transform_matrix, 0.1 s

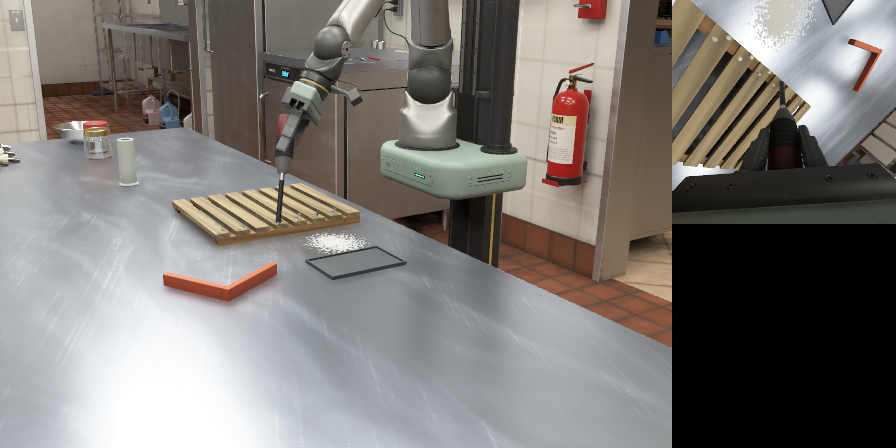R 542 229 159, 52 9 -85, 56 71 42, 35. Base. Camera 1147 1540 455, -46 -84 -30, -88 48 0
matrix: -0.640 0.562 0.523 0.542 0.697 0.711 0.090 0.229 -0.322 0.422 -0.847 0.159; gripper: 0.035
base: 0.000 0.000 0.000

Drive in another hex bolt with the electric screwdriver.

matrix: -0.630 0.547 0.551 0.534 0.711 0.693 0.125 0.219 -0.313 0.470 -0.825 0.160; gripper: 0.025
